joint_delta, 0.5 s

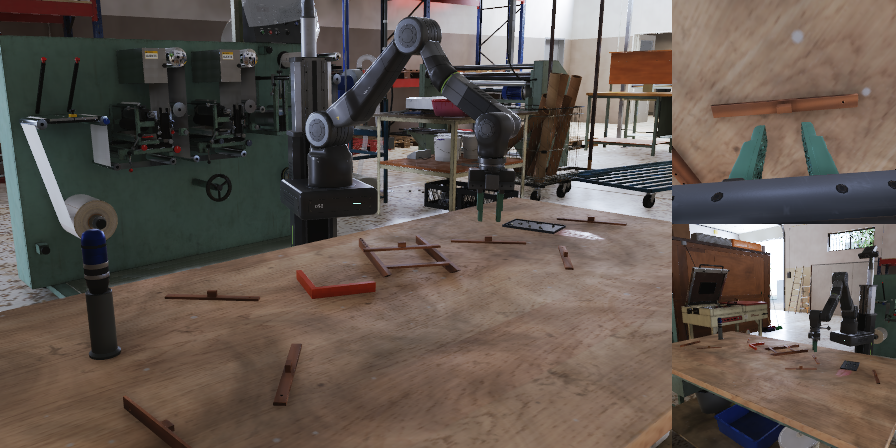R joints -29 58 63 0 58 56, 634 247 71, 0 0 -100, 45 89 -1, 34. Torso joints 439. Base. Camera 1997 -591 420, -93 29 -23, 30 95 -1

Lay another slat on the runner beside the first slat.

R493538514500449507500
